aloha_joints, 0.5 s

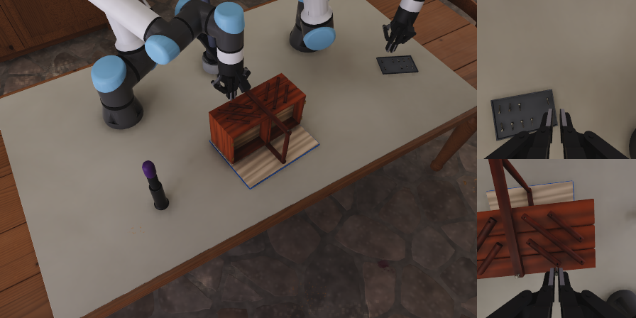R joints 28 -10 118 108 90 28, 351 -113 226, 0 0 -100, 0 -100 0, 4. L joints -64 -13 136 114 78 82, 353 597 117, 11 -24 -96, -56 -82 14, 10. Camera 1093 -509 1119, -48 27 -83, 49 87 0
[-1.109, -0.231, 2.377, 1.984, 1.355, 1.434, 0.12, 0.484, -0.179, 2.051, 1.881, 1.562, 0.483, 0.05]

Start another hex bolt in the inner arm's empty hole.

[-1.092, -0.107, 2.413, 2.305, 1.557, 1.615, 0.12, 0.484, -0.176, 2.062, 1.894, 1.566, 0.482, 0.00]
